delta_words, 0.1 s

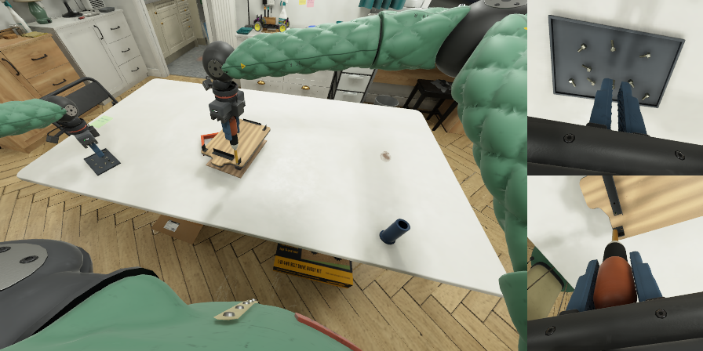R -101 385 512, 2 100 -1, 49 1 87, 35. L -708 568 608, -1 100 0, -73 0 69, 9. Camera 608, 0 76 65, 100 0 0

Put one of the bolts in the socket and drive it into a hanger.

R down 3 near 1 tipaway 0 close 35 L right 0 open 1
